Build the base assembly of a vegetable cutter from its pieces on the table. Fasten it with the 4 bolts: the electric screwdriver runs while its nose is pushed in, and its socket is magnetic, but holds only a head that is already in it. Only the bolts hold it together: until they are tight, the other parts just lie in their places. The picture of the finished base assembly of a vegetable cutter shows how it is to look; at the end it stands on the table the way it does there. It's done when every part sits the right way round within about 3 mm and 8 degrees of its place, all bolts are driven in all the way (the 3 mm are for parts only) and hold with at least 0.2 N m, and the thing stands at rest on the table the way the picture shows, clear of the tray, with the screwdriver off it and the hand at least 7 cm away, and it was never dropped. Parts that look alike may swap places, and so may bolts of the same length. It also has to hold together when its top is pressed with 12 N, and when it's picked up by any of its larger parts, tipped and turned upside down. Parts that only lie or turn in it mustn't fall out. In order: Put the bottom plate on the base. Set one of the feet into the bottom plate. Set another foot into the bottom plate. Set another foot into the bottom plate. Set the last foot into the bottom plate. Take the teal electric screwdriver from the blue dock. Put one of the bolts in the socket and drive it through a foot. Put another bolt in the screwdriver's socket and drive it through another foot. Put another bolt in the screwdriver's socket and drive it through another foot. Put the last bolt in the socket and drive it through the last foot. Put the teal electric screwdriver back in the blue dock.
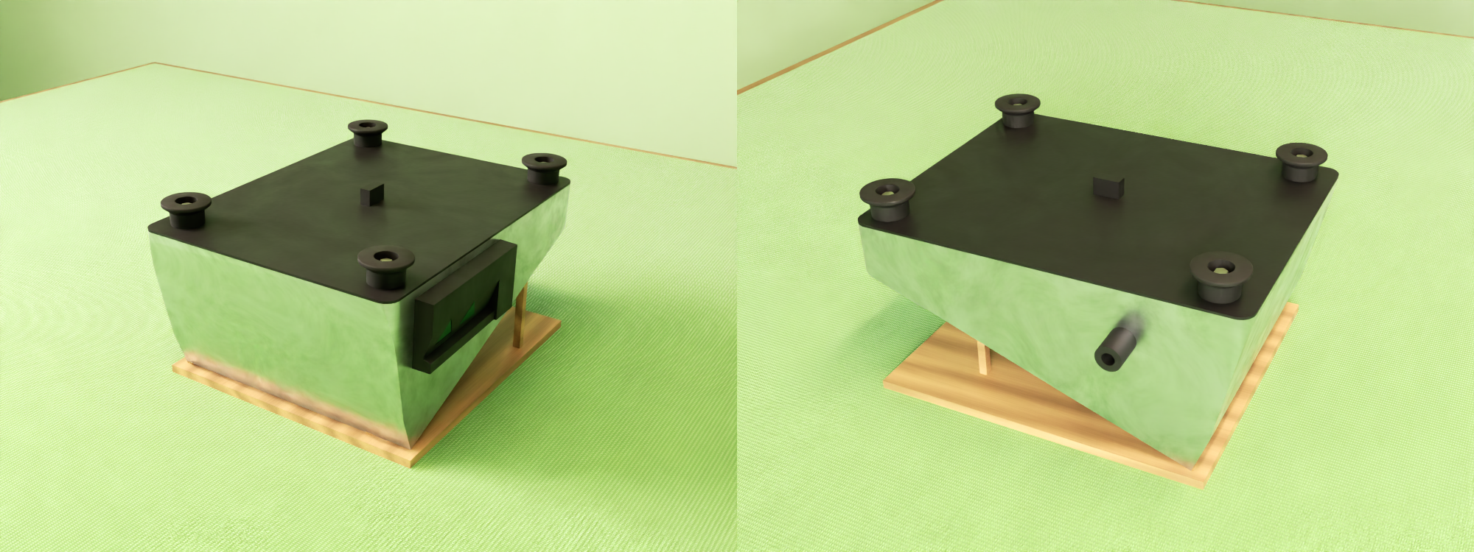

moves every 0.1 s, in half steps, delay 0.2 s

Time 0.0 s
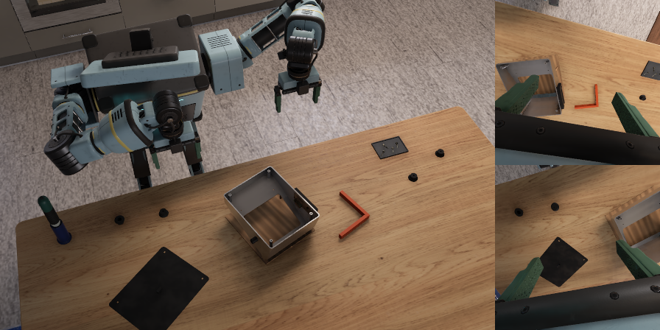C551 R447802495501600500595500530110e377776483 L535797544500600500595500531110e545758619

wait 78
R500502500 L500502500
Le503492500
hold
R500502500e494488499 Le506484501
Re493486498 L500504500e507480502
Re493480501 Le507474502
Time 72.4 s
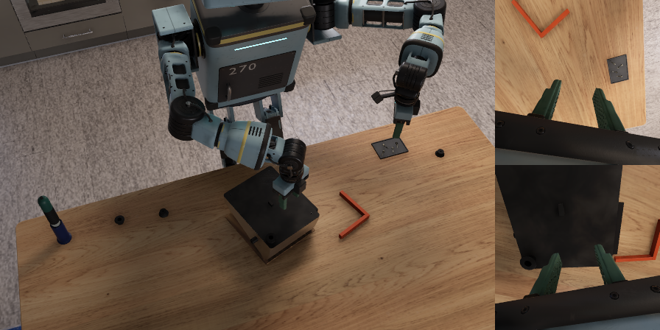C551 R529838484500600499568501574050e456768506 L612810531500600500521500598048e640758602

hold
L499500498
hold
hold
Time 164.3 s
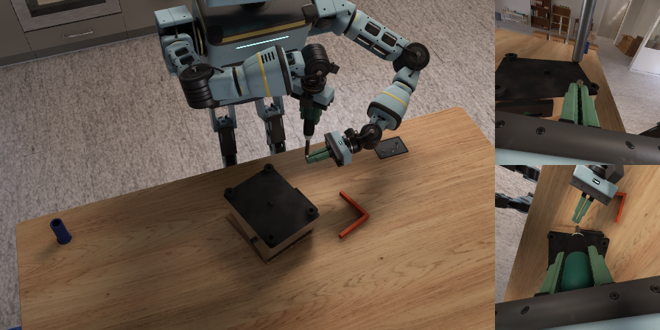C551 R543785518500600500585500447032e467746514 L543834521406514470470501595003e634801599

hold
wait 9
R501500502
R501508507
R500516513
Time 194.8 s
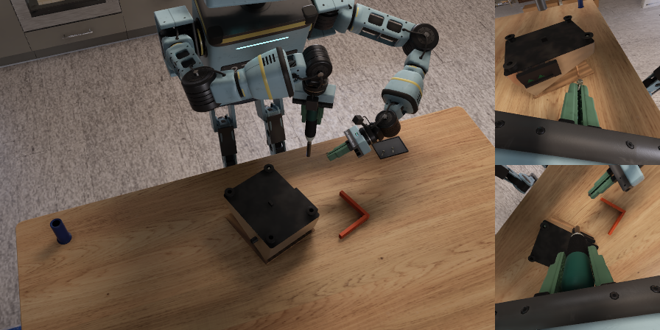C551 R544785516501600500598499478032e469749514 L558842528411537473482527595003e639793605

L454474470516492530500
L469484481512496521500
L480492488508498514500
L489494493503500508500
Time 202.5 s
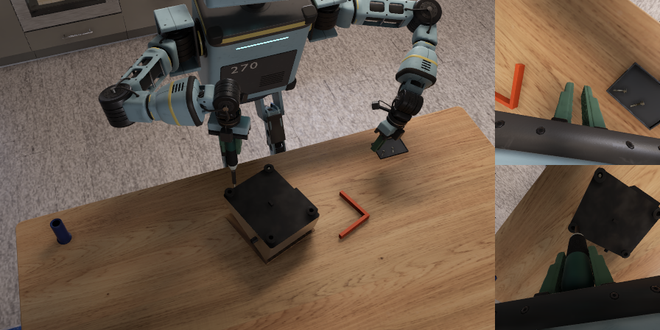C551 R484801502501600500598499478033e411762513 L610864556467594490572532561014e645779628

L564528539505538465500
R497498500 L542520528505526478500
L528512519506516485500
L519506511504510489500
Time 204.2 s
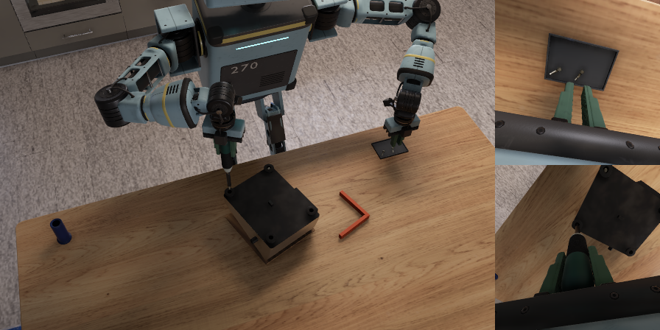C551 R482802501501600500598499478033e407763514 L630872567500600500595500530014e645779632

R498510501
R500508500
R500508500
R500508500
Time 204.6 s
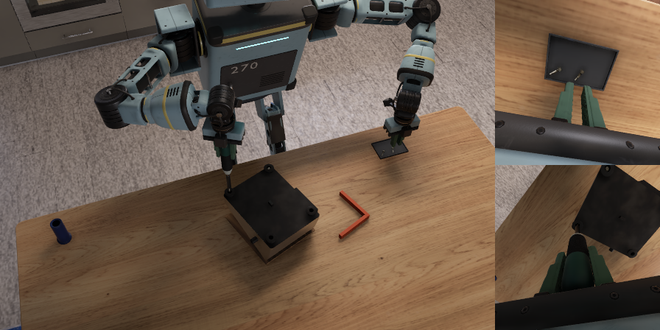C551 R481805501501600500598499478033e407765514 L630872567500600500595500530014e645779632

R499508498
R500506500
R500504500
R500502500
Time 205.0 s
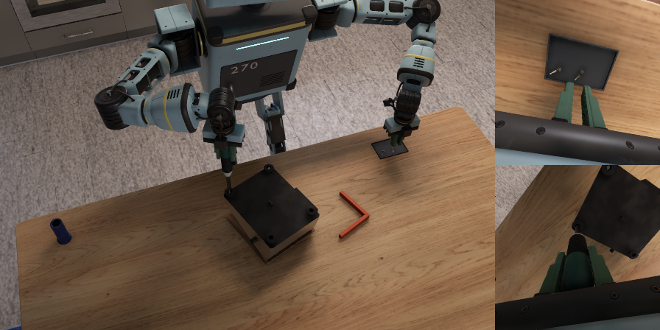C551 R481807501501600500598499478033e406766514 L630872567500600500595500530014e645779632

R500504500
R500504500
R500502500
R500502500
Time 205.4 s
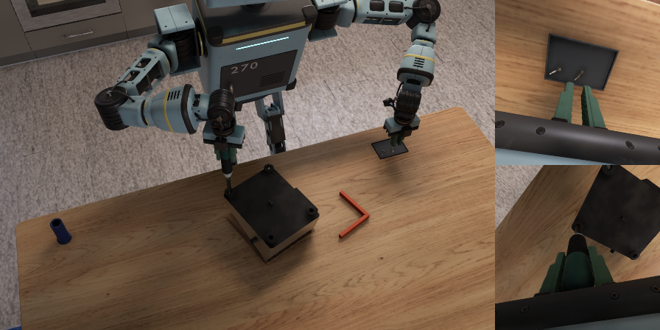C551 R481808501501600500598499478033e406766514 L630872567500600500595500530014e645779632

R500502500
R500502500
R500502500
R500504500
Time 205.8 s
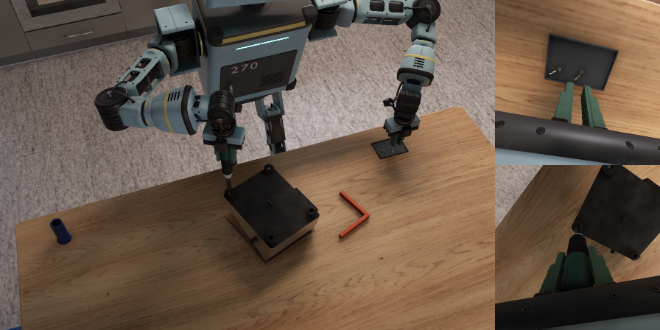C551 R481809501501600500598499478033e406767514 L630872567500600500595500530014e645779632

R500504500
R500502500
R500502500
R501504502
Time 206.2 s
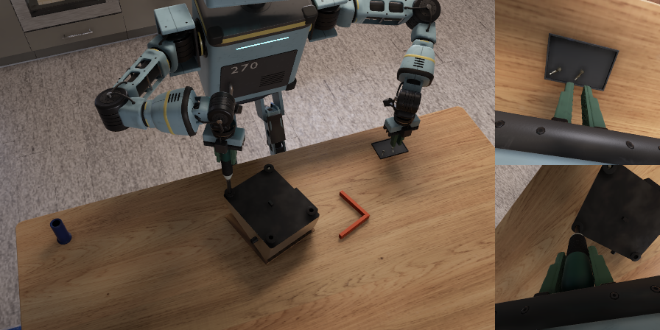C551 R481810501501600500598499478033e406767514 L630872567500600500595500530014e645779632

R500504500
R500498500
hold
hold
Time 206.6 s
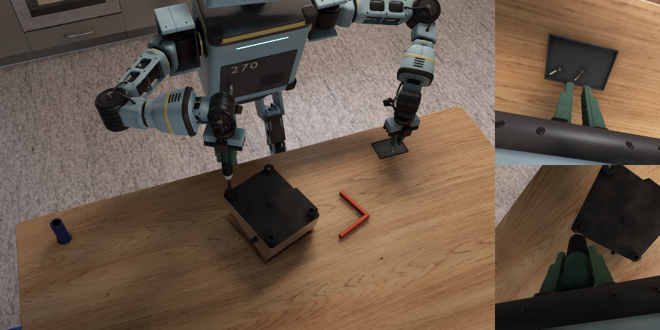C551 R481811501501600500598499478033e406768514 L630872567500600500595500530014e645779632

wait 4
R500500500
R500502500
R500506500
R500510500
R500510500
R500510500
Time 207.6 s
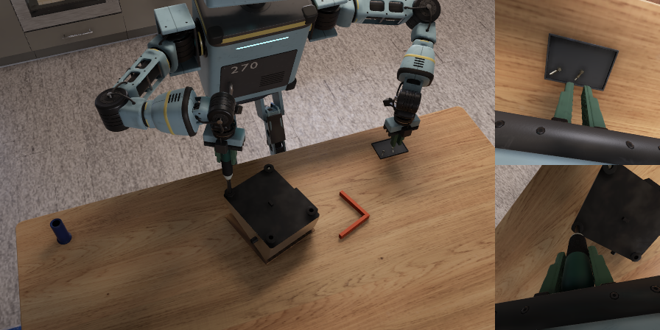C551 R481811501501600500598499478033e406768514 L630872567500600500595500530014e645779632

hold
hold
R497508500
hold
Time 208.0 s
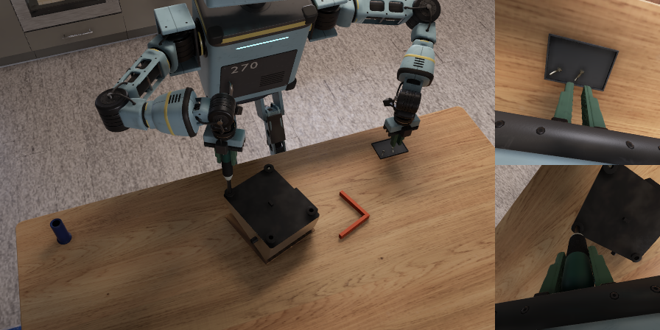C551 R482811501501600500598499478033e406768514 L630872568500600500595500530014e645779632

R500508500
R500508500
hold
hold
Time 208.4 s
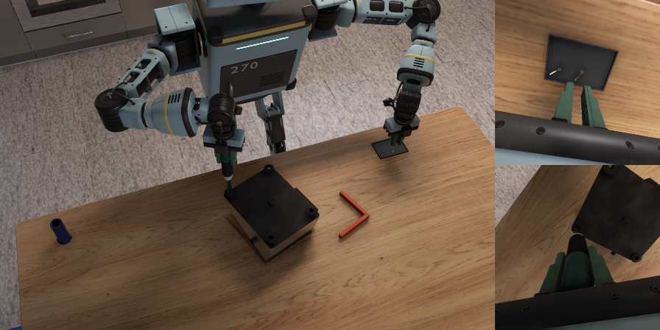C551 R481812501501600500598499478033e406768515 L630872568500600500595500530014e645779632

hold
hold
hold
R500508500
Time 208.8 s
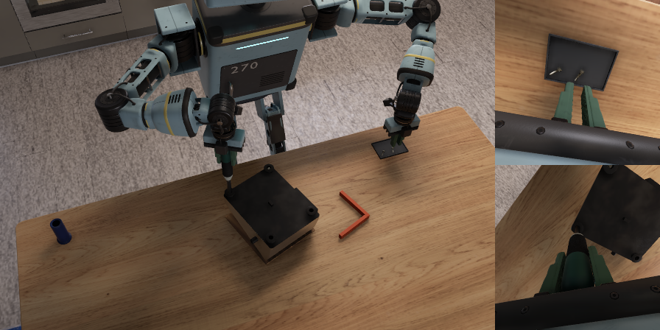C551 R481812501501600500598499478033e406768514 L630872568500600500595500530014e645779632

hold
hold
hold
hold
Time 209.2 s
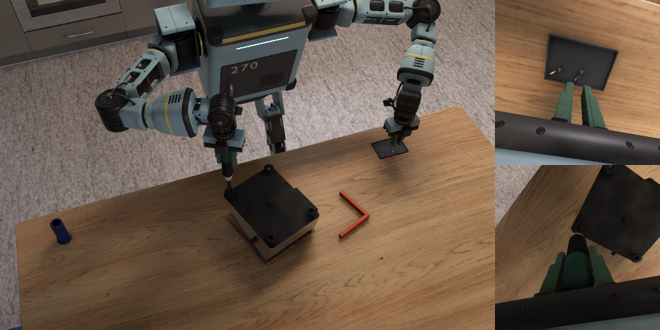C551 R481812501501600500598499478033e406768514 L630872567500600500595500530014e645779632

hold
hold
R499508498
hold
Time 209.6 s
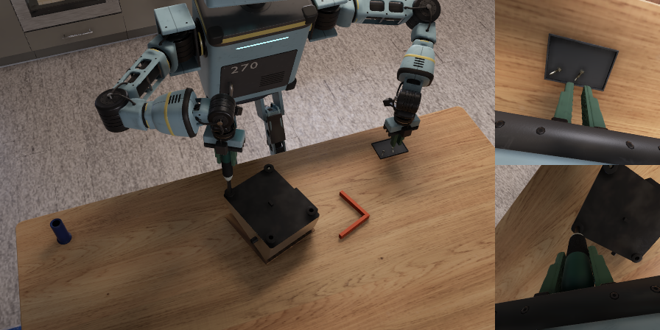C551 R481812501501600500598499478033e406769514 L630872567500600500595500530014e645779632

hold
hold
R500508500
hold
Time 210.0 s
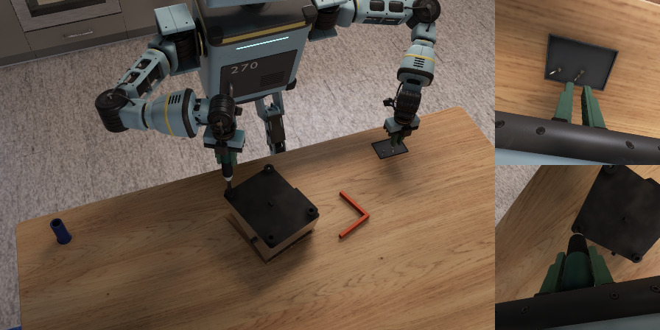C551 R481812501501600500598499478033e406769514 L630872567500600500595500530014e645779632

hold
hold
hold
R500508500
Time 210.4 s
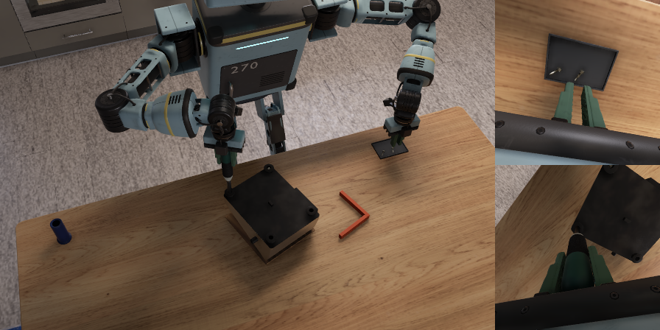C551 R481812501501600500598499478033e406769514 L630872567500600500595500530014e645779632

hold
hold
hold
hold
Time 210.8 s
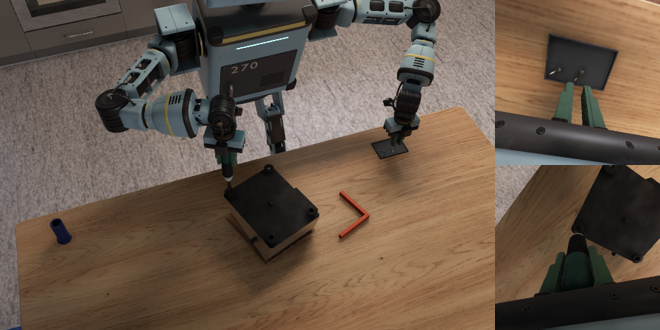C551 R481813501501600500598499478033e406769514 L630872567500600500595500530014e645779632

hold
hold
R499508498
hold
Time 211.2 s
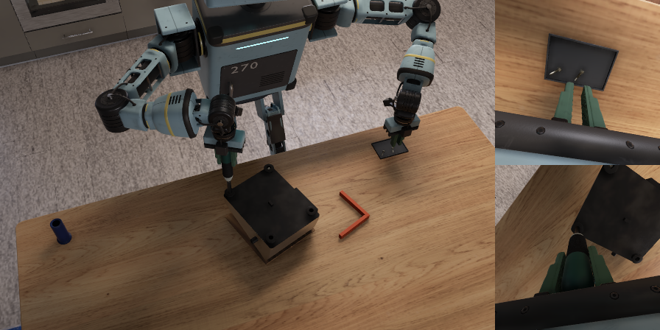C551 R482813501501600500598499479033e406769514 L630872567500600500595500530014e645779632

hold
hold
hold
R500508500
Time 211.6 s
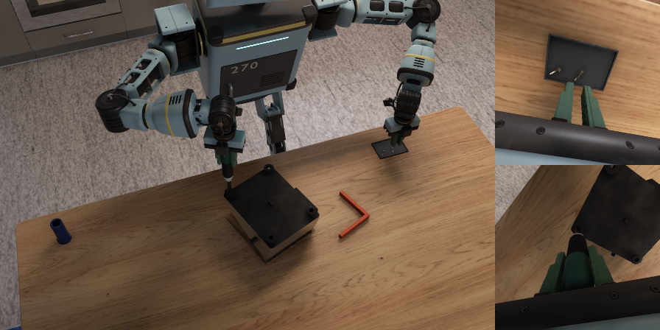C551 R482813501501600500598499479033e406769514 L630872568500600500595500530014e645779632

hold
hold
hold
R499508498
